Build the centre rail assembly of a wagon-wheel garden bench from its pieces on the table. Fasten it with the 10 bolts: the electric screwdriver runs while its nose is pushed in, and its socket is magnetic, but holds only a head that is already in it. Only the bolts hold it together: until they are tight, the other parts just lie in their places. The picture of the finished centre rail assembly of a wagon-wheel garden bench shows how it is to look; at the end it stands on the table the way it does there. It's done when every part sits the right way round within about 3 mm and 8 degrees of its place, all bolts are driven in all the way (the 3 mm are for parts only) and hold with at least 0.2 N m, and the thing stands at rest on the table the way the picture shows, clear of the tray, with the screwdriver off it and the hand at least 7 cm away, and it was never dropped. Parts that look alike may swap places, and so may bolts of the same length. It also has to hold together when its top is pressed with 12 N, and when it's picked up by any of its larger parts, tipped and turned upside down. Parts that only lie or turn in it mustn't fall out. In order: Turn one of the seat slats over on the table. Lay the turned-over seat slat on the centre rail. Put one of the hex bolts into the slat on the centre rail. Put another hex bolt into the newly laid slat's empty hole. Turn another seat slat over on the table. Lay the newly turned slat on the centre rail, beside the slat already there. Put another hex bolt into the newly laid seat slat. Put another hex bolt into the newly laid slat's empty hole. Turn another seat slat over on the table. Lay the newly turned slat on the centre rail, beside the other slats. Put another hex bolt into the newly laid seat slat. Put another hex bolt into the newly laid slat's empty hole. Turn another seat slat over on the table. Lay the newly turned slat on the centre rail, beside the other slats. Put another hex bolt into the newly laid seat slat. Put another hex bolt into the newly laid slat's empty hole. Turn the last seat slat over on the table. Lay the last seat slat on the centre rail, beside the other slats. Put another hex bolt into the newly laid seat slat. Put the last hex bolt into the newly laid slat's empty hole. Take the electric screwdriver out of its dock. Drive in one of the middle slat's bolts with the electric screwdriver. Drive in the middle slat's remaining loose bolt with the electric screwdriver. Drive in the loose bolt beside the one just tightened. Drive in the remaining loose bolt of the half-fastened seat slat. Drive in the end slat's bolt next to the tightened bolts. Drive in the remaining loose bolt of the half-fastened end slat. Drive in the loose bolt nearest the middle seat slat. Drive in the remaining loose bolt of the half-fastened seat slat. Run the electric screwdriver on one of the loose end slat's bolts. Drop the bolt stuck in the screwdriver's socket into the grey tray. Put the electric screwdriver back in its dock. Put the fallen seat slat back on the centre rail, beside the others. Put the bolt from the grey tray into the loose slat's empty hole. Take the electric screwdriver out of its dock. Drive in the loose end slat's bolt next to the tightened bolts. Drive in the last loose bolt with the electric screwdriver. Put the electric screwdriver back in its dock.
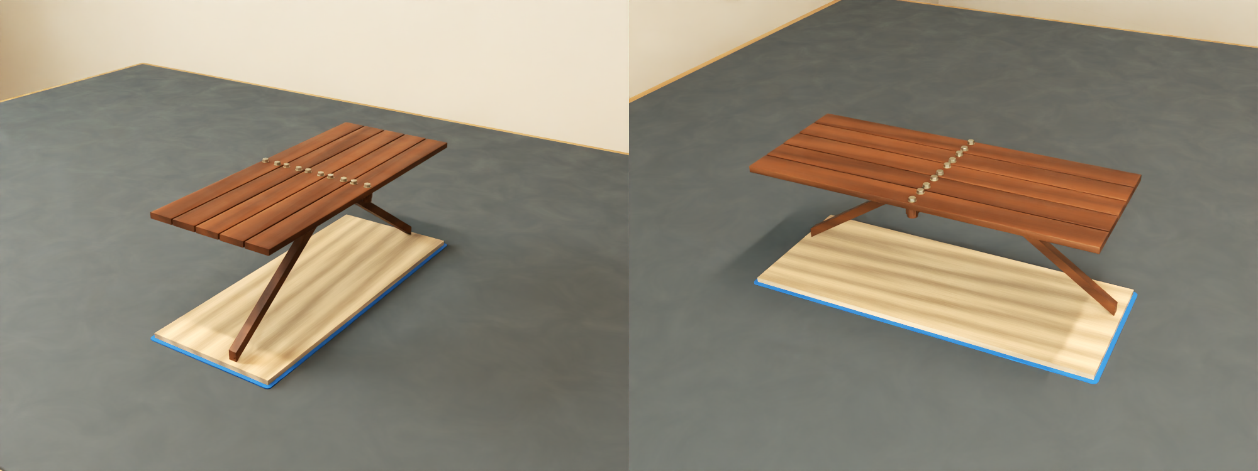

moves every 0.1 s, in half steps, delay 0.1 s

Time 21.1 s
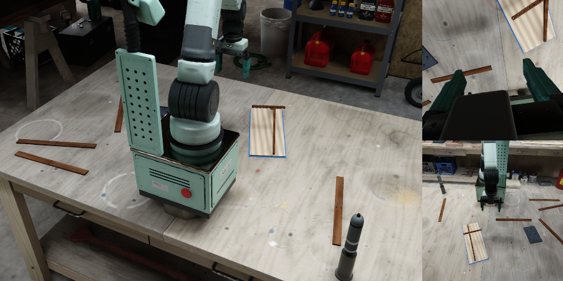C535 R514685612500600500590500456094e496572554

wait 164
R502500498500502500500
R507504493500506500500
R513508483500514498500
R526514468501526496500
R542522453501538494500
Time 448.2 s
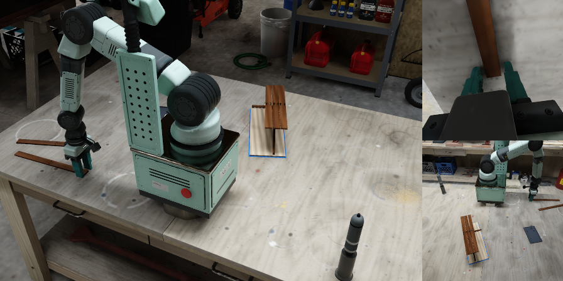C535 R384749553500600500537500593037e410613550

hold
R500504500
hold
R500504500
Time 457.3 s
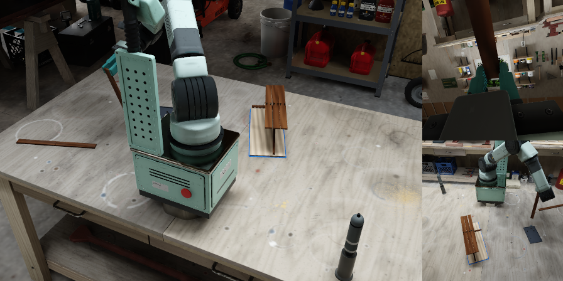C535 R409672596436525427576500435023e471598588

R539496541480558524500
R547502540483556526500
R556508538482554530500
R570514535484552534500
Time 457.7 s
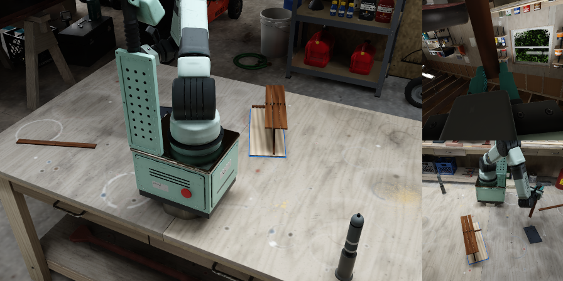C535 R417671603412505453547501412023e482599590

R582520533487546537500
R593528528489534537500e578572533
R600532523492522532500
R608532519496514521500e598568509
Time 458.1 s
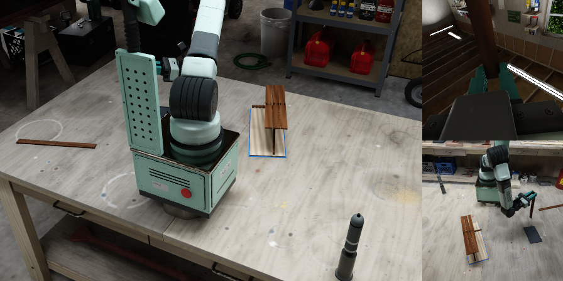C535 R435676610404477482519500402023e499610596

R611534517499508506500e612552488
R611542515503502485500e591520476
R607552516506500466500
R603560514506500450500
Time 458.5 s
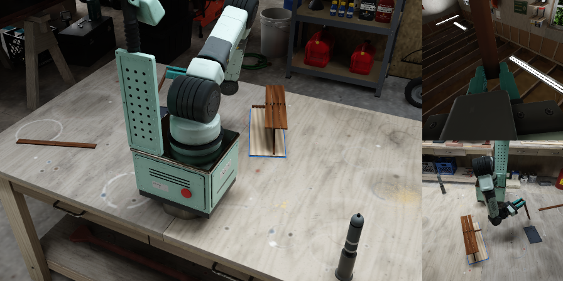C535 R460685614403480486514500401024e521620594

R598564511508500439500
R585564510510500435500
R574566512509500433500
R567568509509500433500
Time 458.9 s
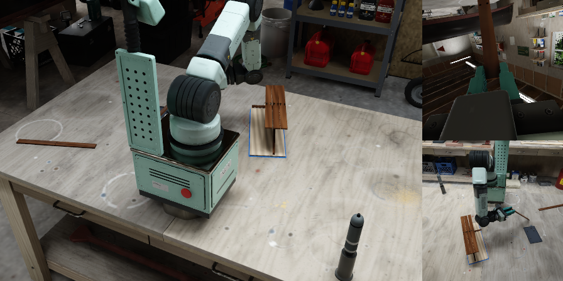C535 R477697616403518487514500401024e521614591

R558566507507500433500
R550566506507500433500
R544568508509498433500
R542572506509498433500
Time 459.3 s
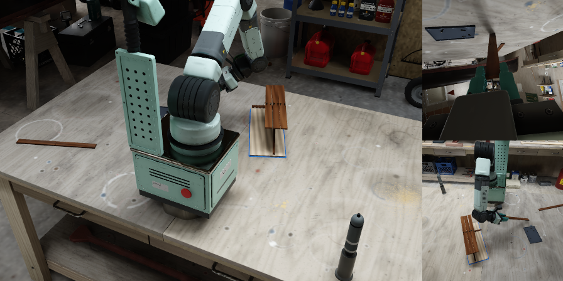C535 R489711618422561489514499401024e514606589

R538574505509500433500
R533580504509500433500
R529586502507500433500
R527594501508500435500e416526531
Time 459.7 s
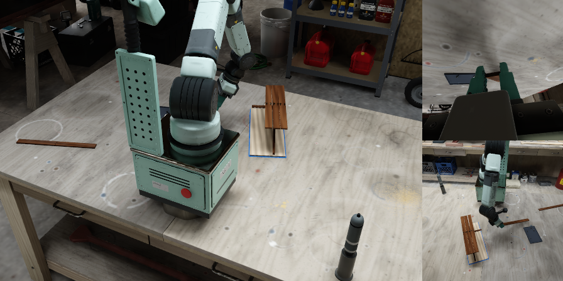C535 R498729619463593494514499401024e498602591

R521594502507500442500
R515584501505500454500
R510570498504500467500
R505550497504500479500
